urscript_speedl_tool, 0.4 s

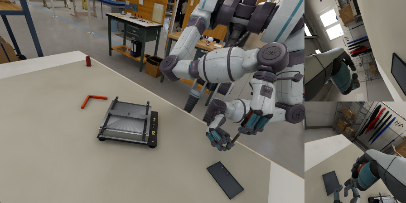R 406 344 369, 0 100 1, -43 1 -90, 22, tips 21 35 153, 35 77 154, 8 78 154. L 407 490 365, 38 14 -92, 89 22 40, 1, tips 24 -42 133, 27 -74 135, 9 -54 92. Base. Camera 652, 9 60 79, 99 -15 0

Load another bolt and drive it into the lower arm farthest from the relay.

speedl(in_tool([-0.005, -0.001, -0.036, 0.00, 0.00, 0.00]), a=5) # right
rq_move(240) # right
set_thumb([0.000, 0.000, 0.000]) # right
set_index([-0.003, -0.001, 0.000]) # right
set_middle([0.000, 0.000, 0.000]) # right
speedl(in_tool([0.025, 0.009, 0.003, -0.02, 0.02, -0.04]), a=5) # left
rq_move(253) # left
set_thumb([0.000, 0.000, 0.000]) # left
set_index([0.000, 0.000, 0.000]) # left
set_middle([0.000, 0.000, 0.000]) # left
set_base([0.000, 0.000, 0.000])
